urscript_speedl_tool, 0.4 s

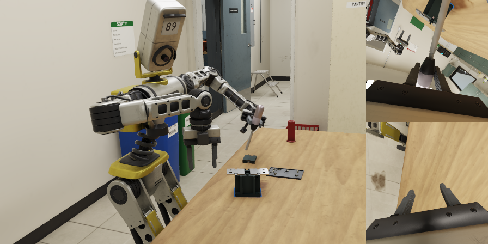R 38 435 1144, 0 100 0, 100 0 9, 64. L 294 447 1642, -8 3 -100, 95 32 -7, 35. Base. Camera 667, -1 25 97, 100 6 0

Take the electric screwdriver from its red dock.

speedl(in_tool([0.000, 0.000, 0.000, 0.00, 0.00, 0.00]), a=5) # right
rq_move(107) # right
speedl(in_tool([0.057, -0.105, 0.204, 0.81, 0.31, -0.14]), a=5) # left
rq_move(203) # left
set_base([0.000, 0.000, 0.000])
